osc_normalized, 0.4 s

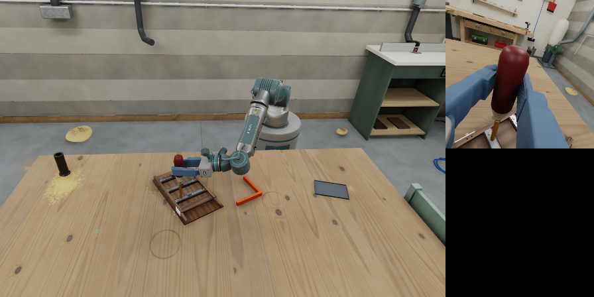R 600 -574 955, -27 -95 -17, -96 27 0, 32. Base. Camera 1516 -536 1654, -82 13 -56, 13 99 3

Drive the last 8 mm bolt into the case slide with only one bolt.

[-0.001, 0.001, -0.011, 0.000, 0.000, 0.000, 0.48, 0.000, 0.000, 0.000]
